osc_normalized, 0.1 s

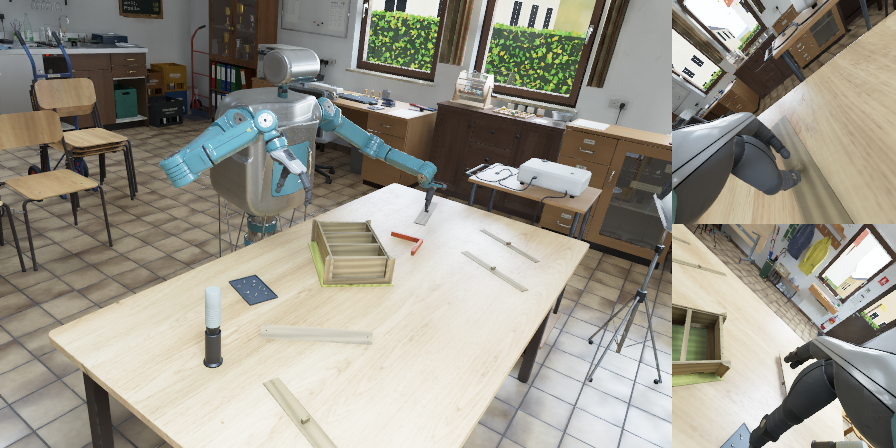R 429 -330 311, 0 0 -100, 100 0 0, 96, tips 15 -12 123, 21 106 124, 4 106 125. L 456 600 39, -2 6 -100, 27 -96 -6, 11, tips 15 -29 124, 15 -65 125, 7 -44 74. Base. Camera 1312 -1397 841, -51 76 -40, 80 59 10

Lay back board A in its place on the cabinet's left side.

[0.000, 0.000, 0.000, 0.000, 0.000, 0.000, -1.00, 0.000, 0.000, 0.000, 0.000, 0.000, 0.000, 0.000, 0.000, 0.000, -0.005, -0.002, -0.012, 0.000, 0.000, 0.000, 0.78, 0.000, 0.000, 0.000, 0.000, 0.000, 0.000, 0.000, 0.000, 0.000, 0.000, 0.000, 0.000]
